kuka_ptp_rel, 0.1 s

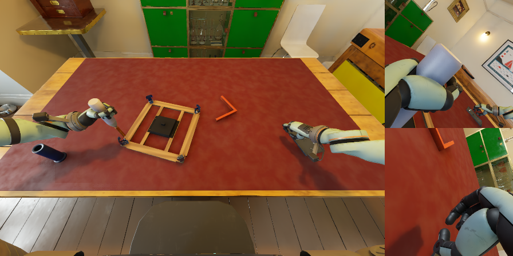R joints 21 101 -45 116 26 -18 53, 460 -427 52, 27 -22 -94, 85 51 13, 2, tips 15 29 90, 15 50 91, 5 37 62. L joints 82 92 -110 105 16 74 105, 424 246 219, -37 -93 4, -93 36 -3, 0, tips 30 -55 85, 17 -30 59, 5 -29 59. Torso joints 195. Base. Head 0 46. Camera 168 0 541, 55 0 -84, 0 -100 0

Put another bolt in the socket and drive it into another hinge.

R: PTP_REL {A1 7.47, A2 0.75, A3 -8.03, A4 -2.76, A5 14.29, A6 2.37, A7 -11.19}
R: GRIP(1.9)
L: PTP_REL {A1 0.05, A2 0.08, A3 -0.04, A4 0.08, A5 -0.02, A6 -0.15, A7 0.14}
